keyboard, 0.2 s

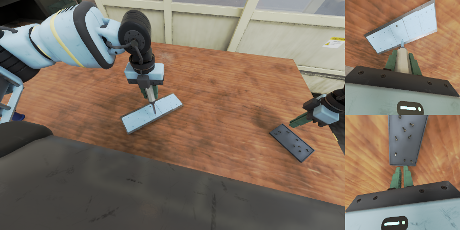R 504 422 221, -11 99 -2, -66 -8 -74, 8. L -83 335 298, 0 100 0, 100 0 -6, 30. Base. Camera 1256, 0 85 53, 100 0 0

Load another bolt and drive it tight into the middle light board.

R> d14 f14 s1 e12 l4 L> x15
